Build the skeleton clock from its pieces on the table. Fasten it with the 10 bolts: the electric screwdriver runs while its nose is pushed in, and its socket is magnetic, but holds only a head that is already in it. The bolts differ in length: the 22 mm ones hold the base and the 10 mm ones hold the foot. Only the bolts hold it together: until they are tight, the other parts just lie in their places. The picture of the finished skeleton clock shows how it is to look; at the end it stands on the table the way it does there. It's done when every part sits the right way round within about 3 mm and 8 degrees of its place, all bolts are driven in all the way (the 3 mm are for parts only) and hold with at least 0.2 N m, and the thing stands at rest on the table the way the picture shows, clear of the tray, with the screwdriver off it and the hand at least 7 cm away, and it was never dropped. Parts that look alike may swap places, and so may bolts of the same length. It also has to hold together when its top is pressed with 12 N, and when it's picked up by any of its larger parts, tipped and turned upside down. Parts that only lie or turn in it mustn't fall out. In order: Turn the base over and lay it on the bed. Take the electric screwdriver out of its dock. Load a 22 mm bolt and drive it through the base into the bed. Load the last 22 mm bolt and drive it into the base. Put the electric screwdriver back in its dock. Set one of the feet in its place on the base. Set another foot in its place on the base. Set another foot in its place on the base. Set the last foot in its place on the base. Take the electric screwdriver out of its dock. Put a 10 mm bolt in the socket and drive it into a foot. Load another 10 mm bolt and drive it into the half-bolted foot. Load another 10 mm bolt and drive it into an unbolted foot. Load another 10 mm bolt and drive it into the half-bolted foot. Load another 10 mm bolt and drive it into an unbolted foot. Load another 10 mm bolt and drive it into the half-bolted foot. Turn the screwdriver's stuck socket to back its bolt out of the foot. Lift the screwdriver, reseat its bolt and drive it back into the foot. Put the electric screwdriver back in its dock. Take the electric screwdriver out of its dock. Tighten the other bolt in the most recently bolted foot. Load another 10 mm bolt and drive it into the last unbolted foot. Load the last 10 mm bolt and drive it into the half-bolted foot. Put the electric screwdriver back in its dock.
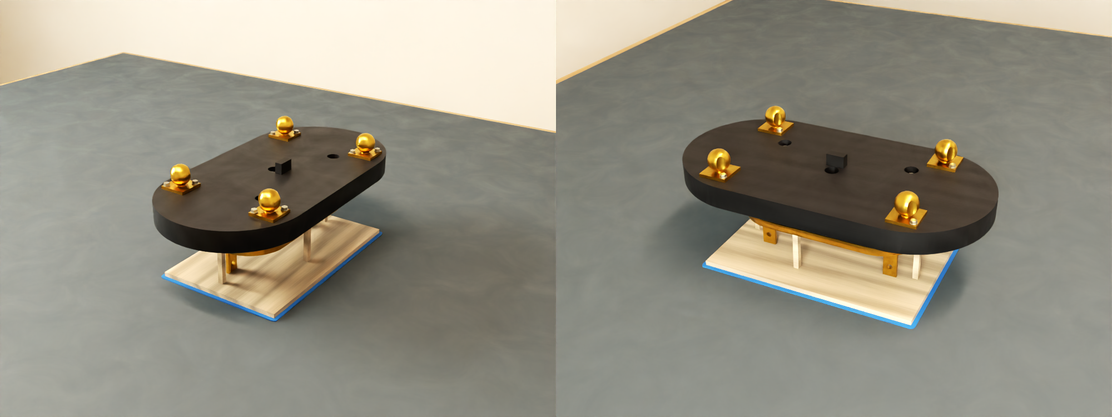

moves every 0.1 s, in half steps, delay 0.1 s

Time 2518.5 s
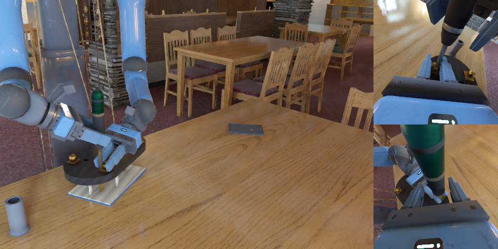C523 R450589453574552542545509411061e375569501 L448610450460536416408487538025e454573576

hold
hold
hold
hold
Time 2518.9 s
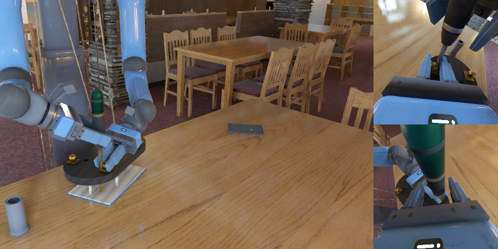C523 R450589453574552542545509411061e375569501 L448610450460536416408487538025e454573576

hold
hold
hold
hold
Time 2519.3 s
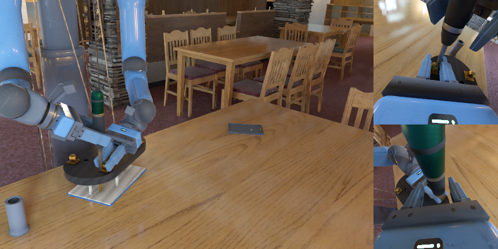C523 R450589453574552542545509411061e375569501 L448610450460536416408487538025e454573576

hold
hold
hold
hold
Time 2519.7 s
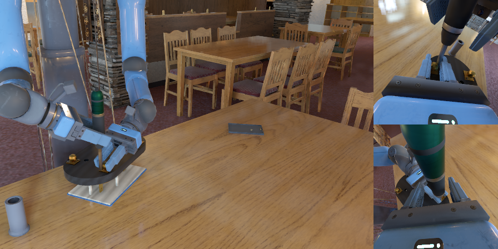C523 R450589453574552542545509411061e375569501 L448610450460536416408487538025e454573576

hold
hold
hold
hold
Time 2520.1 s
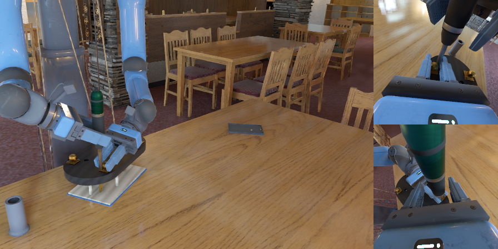C523 R450589453574552542545509411061e375569501 L448610450460536416408487538025e454573576

hold
hold
hold
hold
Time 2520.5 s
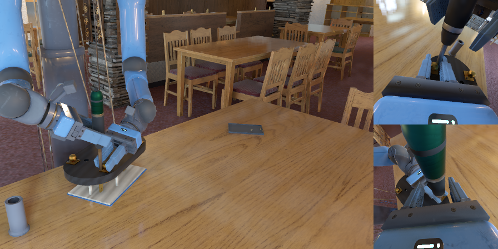C523 R450589453574552542545509411061e375569501 L448610450460536416408488538025e454573576

hold
hold
hold
hold
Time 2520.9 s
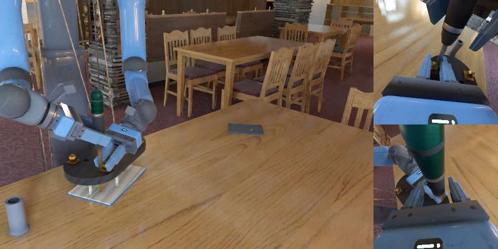C523 R450589453574552542545509411061e375569501 L448610450459536416409487539025e454573576

hold
hold
hold
hold
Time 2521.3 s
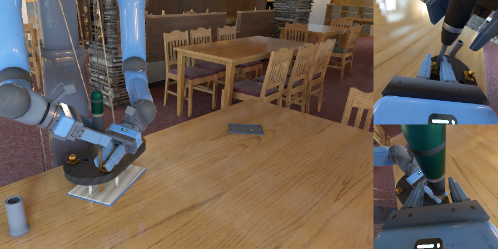C523 R450589453574552542545509411061e375569501 L448610450460536416408487538025e454573576

hold
hold
hold
hold
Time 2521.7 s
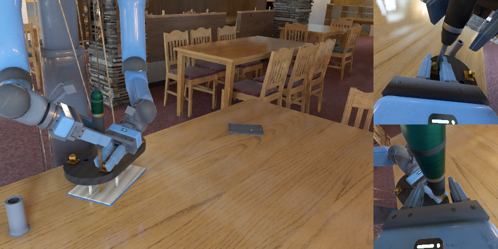C523 R450589453574552542545509411061e375569501 L448610450460536416408487538025e454573576

hold
hold
hold
hold
